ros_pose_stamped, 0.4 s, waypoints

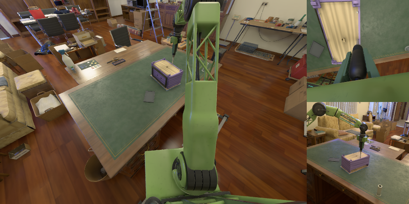R 993 -99 291, 1 0 -100, 67 -74 0, 30. Base. Head -5 50. Camera 16 188 737, 64 -6 -77, -9 -100 0
pose: {position: {x: 0.9927, y: -0.0986, z: 0.2913}, orientation: {x: 0.934, y: 0.357, z: 0.003, w: 0.000}}
gripper: {position: 0.0297}
base: {forward: 0.0000, left: 0.0000, turn_left: 0.000}
head: {pan: -0.088, tilt: 0.874}

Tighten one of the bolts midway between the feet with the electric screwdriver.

pose: {position: {x: 0.9928, y: -0.0986, z: 0.2919}, orientation: {x: 0.934, y: 0.357, z: 0.002, w: 0.000}}
gripper: {position: 0.0198}
